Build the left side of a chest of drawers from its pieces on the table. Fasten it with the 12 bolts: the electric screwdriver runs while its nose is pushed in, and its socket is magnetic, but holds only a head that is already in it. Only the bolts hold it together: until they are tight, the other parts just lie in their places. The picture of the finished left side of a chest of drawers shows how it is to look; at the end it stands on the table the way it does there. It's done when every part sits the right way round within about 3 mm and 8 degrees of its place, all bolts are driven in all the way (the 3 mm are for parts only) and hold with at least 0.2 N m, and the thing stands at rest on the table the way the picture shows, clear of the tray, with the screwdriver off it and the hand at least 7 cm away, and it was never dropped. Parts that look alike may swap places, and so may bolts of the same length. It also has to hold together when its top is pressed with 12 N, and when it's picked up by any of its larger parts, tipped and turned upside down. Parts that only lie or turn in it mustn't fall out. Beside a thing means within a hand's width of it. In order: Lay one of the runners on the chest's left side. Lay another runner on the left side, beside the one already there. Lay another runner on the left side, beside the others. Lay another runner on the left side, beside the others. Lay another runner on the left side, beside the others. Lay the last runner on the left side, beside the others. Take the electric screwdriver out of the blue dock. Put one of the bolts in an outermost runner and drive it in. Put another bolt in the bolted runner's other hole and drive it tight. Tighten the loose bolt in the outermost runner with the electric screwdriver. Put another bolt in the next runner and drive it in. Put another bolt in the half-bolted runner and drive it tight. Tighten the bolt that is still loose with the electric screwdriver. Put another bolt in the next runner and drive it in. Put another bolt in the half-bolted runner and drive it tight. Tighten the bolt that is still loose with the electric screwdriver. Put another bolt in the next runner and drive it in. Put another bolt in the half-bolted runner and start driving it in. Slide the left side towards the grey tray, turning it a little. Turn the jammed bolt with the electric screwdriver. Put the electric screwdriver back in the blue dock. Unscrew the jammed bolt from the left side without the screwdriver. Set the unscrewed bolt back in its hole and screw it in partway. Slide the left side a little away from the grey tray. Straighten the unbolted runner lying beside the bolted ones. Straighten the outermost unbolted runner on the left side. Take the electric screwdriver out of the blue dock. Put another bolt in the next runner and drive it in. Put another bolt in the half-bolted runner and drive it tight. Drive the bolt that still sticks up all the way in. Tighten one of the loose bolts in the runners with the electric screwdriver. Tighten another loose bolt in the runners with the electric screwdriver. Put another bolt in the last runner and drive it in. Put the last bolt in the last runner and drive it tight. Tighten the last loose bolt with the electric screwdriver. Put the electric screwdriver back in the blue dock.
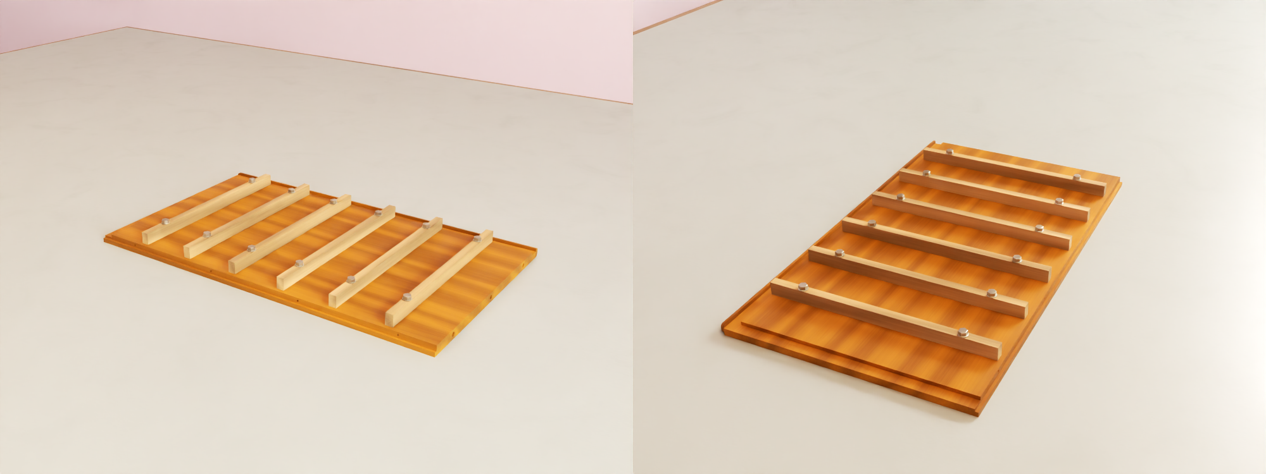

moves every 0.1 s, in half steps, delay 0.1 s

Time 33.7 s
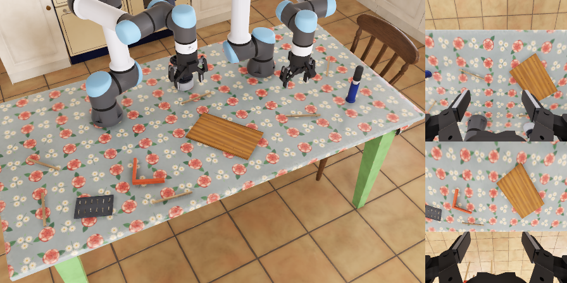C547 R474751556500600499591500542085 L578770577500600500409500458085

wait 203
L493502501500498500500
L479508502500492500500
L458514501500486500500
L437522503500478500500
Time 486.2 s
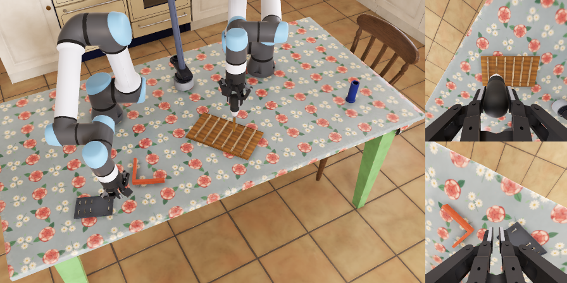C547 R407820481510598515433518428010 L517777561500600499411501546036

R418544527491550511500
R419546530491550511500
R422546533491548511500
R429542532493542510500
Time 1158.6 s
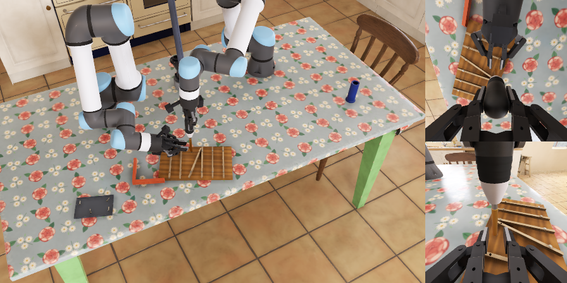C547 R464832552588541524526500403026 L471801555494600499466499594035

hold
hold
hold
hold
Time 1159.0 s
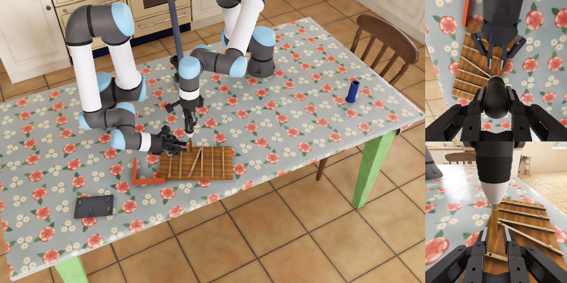C547 R464832552588541524526500403026 L471801555494600499466499594035

hold
hold
hold
hold
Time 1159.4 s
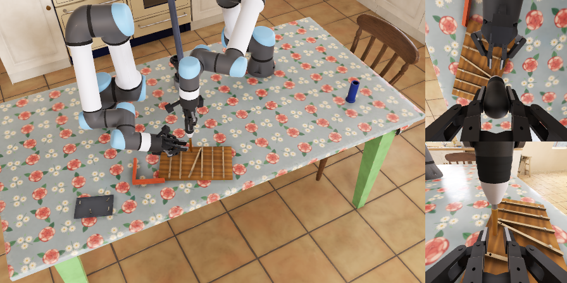C547 R464832552588541524526500403026 L471801555494600499466499594035

hold
hold
hold
hold
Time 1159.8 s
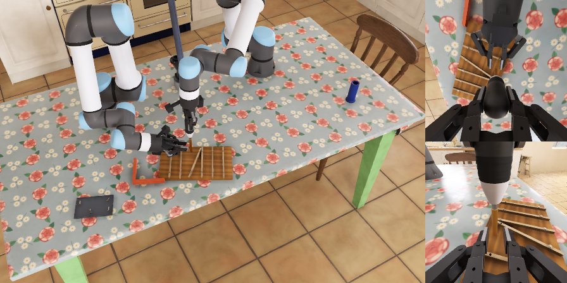C547 R464832552588541524526500403026 L471801555494600499466499594035

hold
hold
hold
hold
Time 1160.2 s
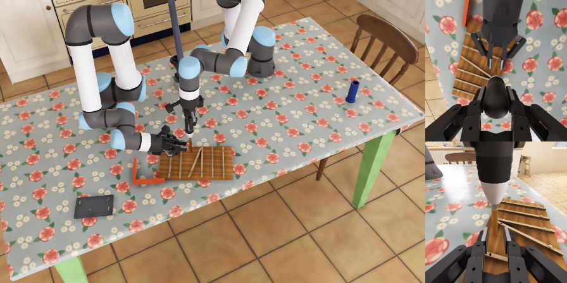C547 R464832552588541524526500403026 L471801555494600499466499594035

hold
hold
hold
hold
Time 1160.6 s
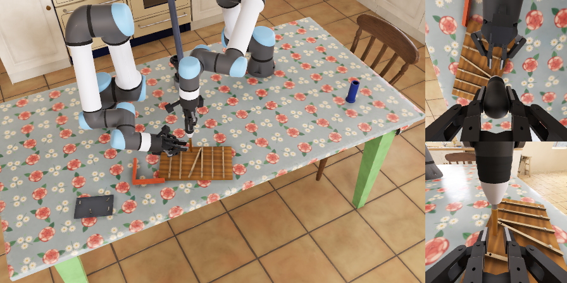C547 R464832552588541524526500403026 L471801555494600499466499594035

hold
hold
hold
hold
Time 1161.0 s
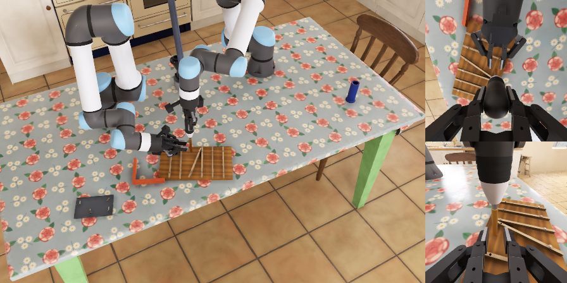C547 R464832552588541524526500403026 L471801555494600499466499594035

hold
hold
hold
L500498500
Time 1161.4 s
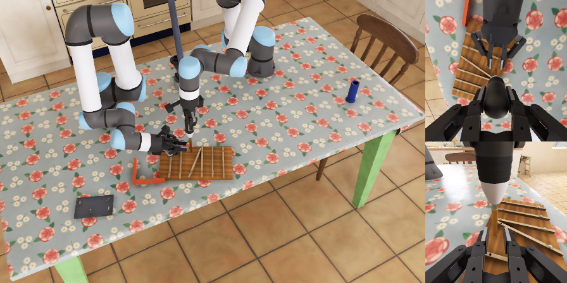C547 R464832552588541524526500403026 L471801555494600499466499594035

L500494500
L499492497
L500494496
L500500496
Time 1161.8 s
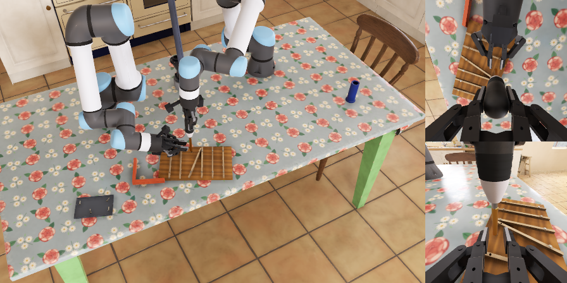C547 R464832552588541524526500403026 L471801554494600499466499594035

L501502498
L500502500
L500502500
hold
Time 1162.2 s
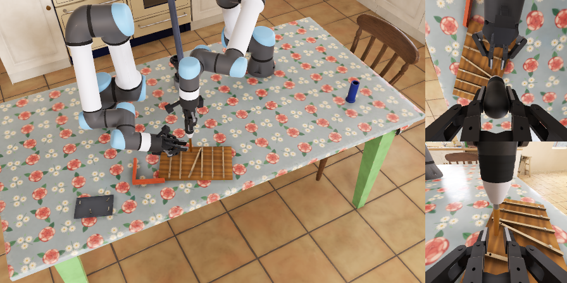C547 R464832552588541524526500403026 L471801554494600499466499594035

L500502500
hold
hold
hold
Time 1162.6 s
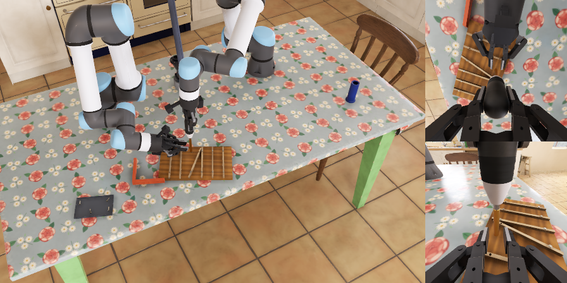C547 R464832552588541524526500403026 L471801554494600499466499594035

hold
hold
hold
hold
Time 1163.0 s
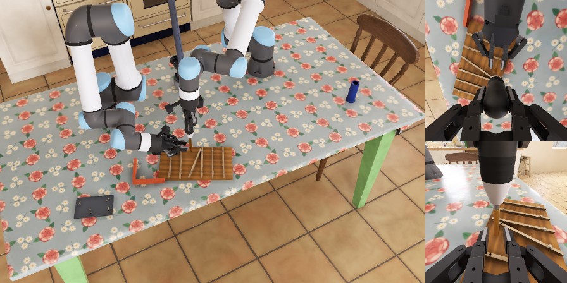C547 R464832552588541524526500403026 L471801554494600499466499594035

hold
hold
hold
hold
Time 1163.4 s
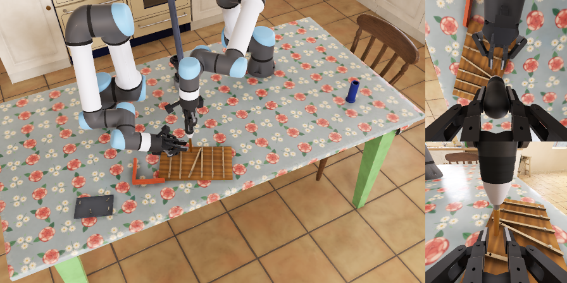C547 R464832552588541524526500403026 L471801554494600499466499594035

hold
hold
hold
hold
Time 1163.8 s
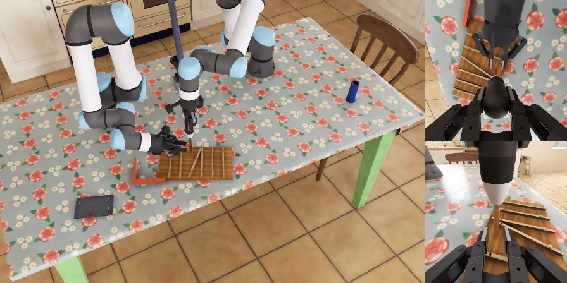C547 R464832552588541524526500403026 L471801554494600499466499594035

hold
hold
hold
hold
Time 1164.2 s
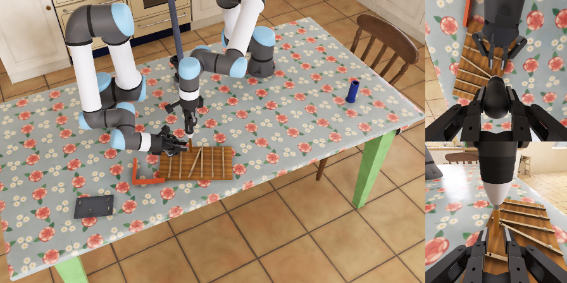C547 R464832552588541524526500403026 L471801554494600499466499594035

hold
hold
hold
hold
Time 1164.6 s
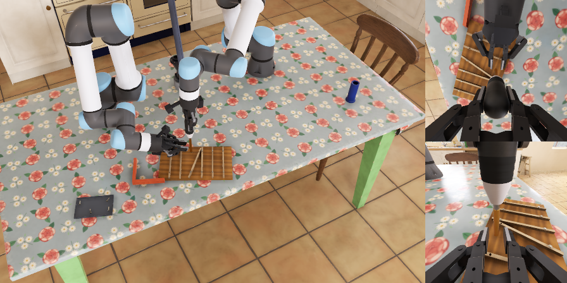C547 R464832552588541524526500403026 L471801554494600499466499594035

L500500500500490500500
L501500498500476500500
L500500500500470500500
L502500501500468500500
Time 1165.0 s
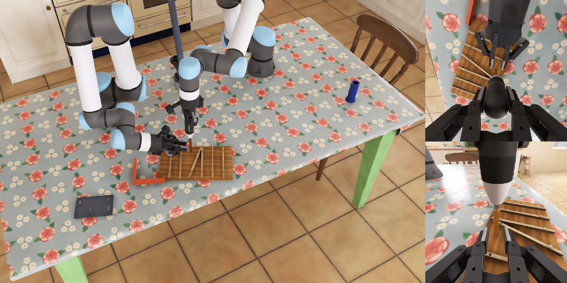C547 R464832552588541524526500403026 L471801554495600498458499591035

L499500502500468500500
L499500502501468498500
L497498501501468498500
L498500499500468500500
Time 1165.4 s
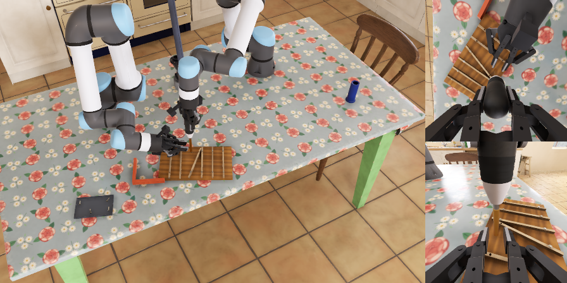C547 R464832552588541524526500403026 L471801554496600497437500578035

L499500497500468500500
L501500498500468500500
L501498498499470502500
L503500499500470500500
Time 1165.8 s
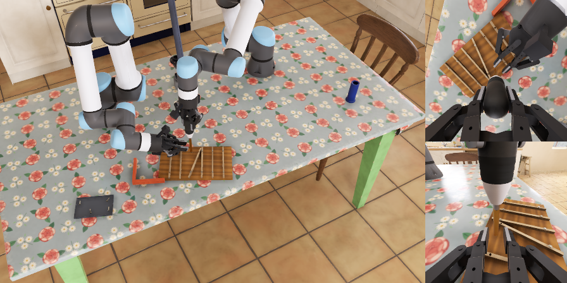C547 R464832552588541524526500403026 L471801554497600496420500560035

L502500501500468500500
L499500502500468500500
L499500502500468500500
L500500500500470500500
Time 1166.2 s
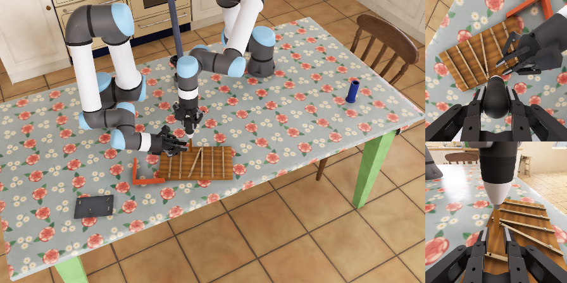C547 R464832552588541524526500403026 L471801554497600495408499539035

L500500500500470500500
L500500500500468500500
L500500500500468500500
L500500500500470500500
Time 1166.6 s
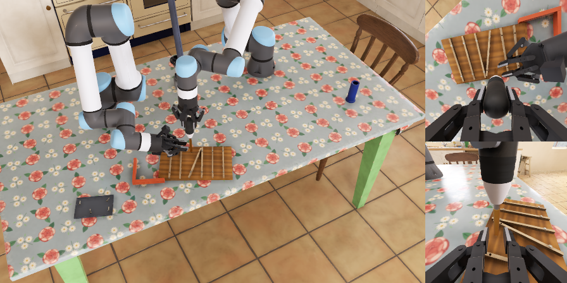C547 R464832552588541524526500403026 L471801554499600495401499515035

L500500500500480500500
hold
hold
hold
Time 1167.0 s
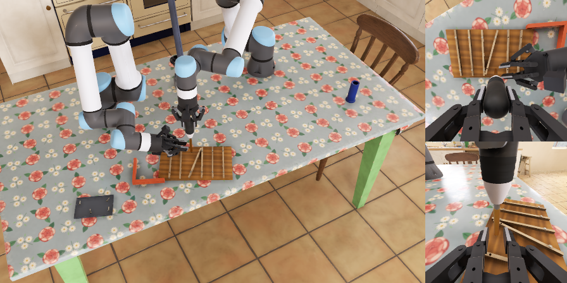C547 R464832552588541524526500403026 L471801554500600495400500501035

hold
hold
hold
hold
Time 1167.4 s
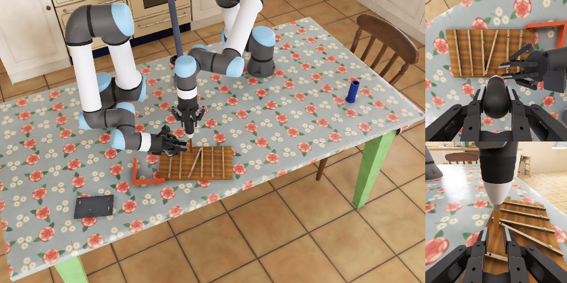C547 R464832552588541524526500403026 L471801554500600495400500501035

hold
hold
hold
hold
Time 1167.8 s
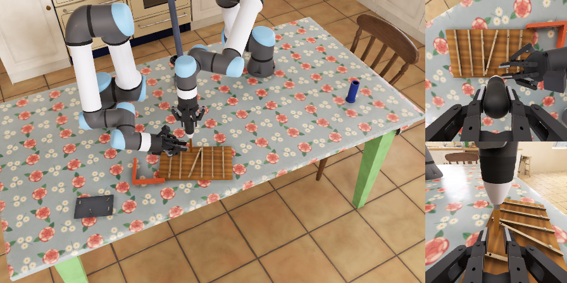C547 R464832552588541524526500403026 L471801554500600495400500501035

hold
hold
hold
hold
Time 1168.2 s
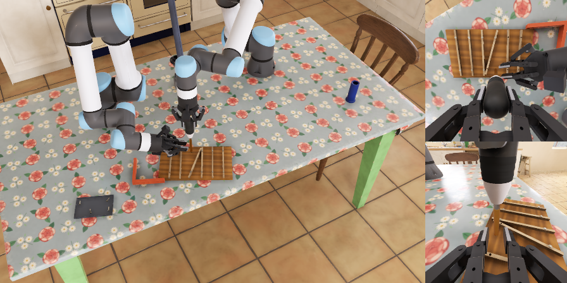C547 R464832552588541524526500403026 L471801554499600495400500501035

hold
hold
hold
hold
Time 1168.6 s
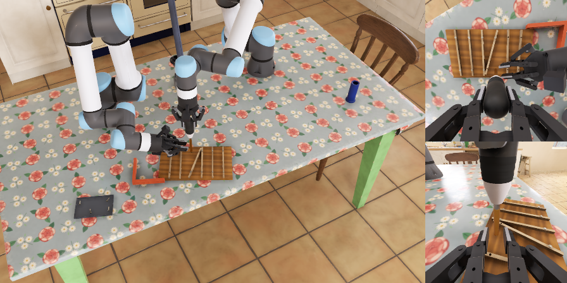C547 R464832552588541524526500403026 L471801554499600495400500501035

hold
hold
hold
hold
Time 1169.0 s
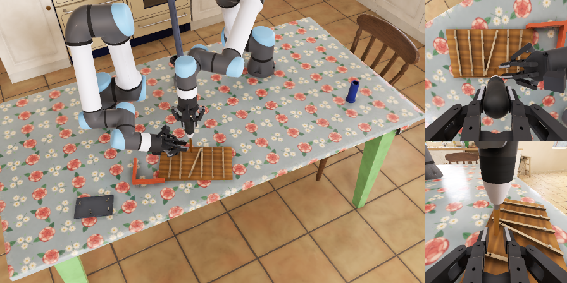C547 R464832552588541524526500403026 L471801554500600495400500501035

hold
hold
hold
hold
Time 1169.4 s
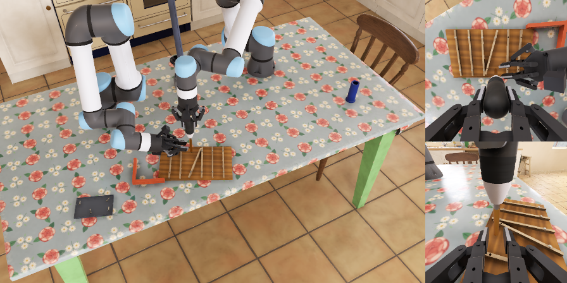C547 R464832552588541524526500403026 L471801554499600495400500501035

hold
hold
hold
hold
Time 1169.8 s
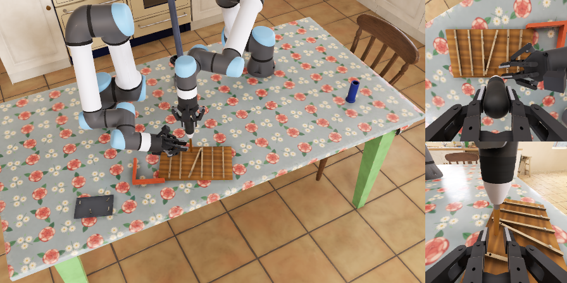C547 R464832552588541524526500403026 L471801554499600495400500501035

hold
hold
hold
hold
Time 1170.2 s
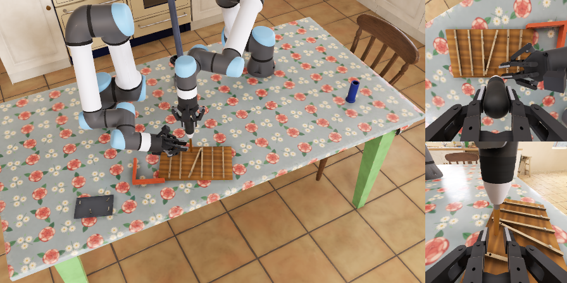C547 R464832552588541524526500403026 L471801554499600495400500501035

hold
hold
hold
hold
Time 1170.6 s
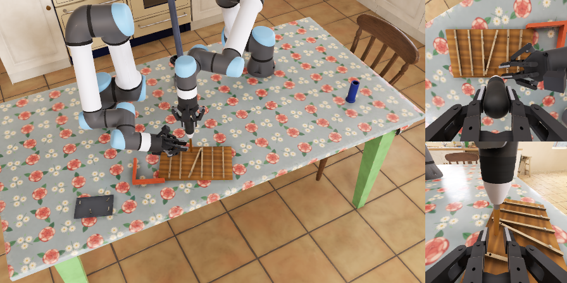C547 R464832552588541524526500403026 L471801554499600495400500501035

hold
hold
hold
hold
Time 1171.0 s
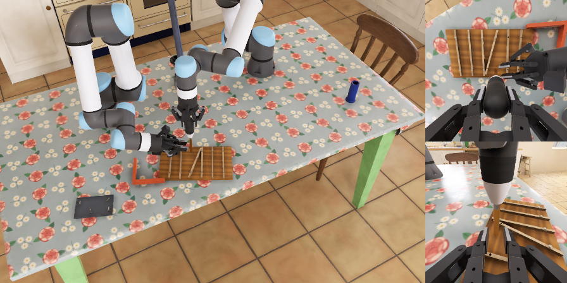C547 R464832552588541524526500403026 L471801554499600495400500501035

hold
hold
hold
hold
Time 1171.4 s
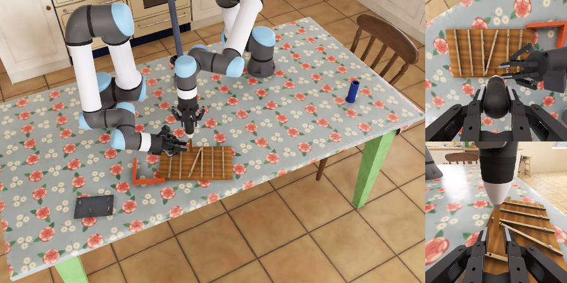C547 R464832552588541524526500403026 L471801554499600495400500501035

hold
hold
hold
hold
hold
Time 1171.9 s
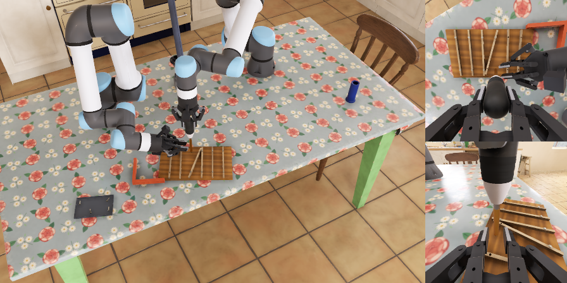C547 R464832552588541524526500403026 L471801554499600495400500501035

hold
hold
hold
hold
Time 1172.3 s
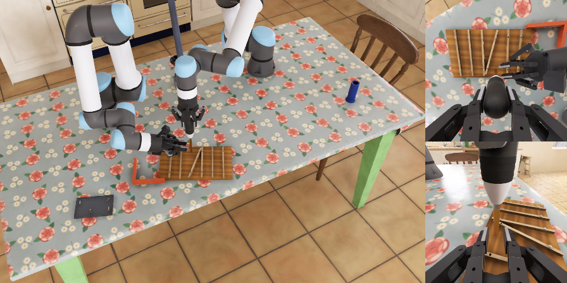C547 R464832552588541524526500403026 L471801554499600495400500501035

hold
hold
hold
hold
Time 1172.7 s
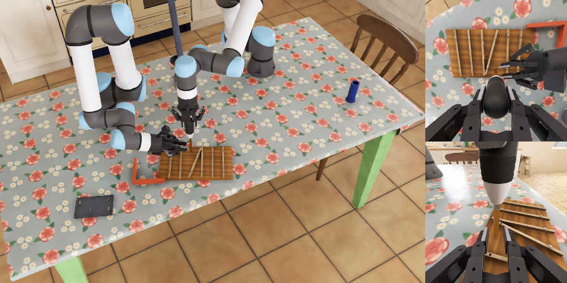C547 R464832552588541524526500403026 L471801554499600495400500501035

hold
hold
hold
hold
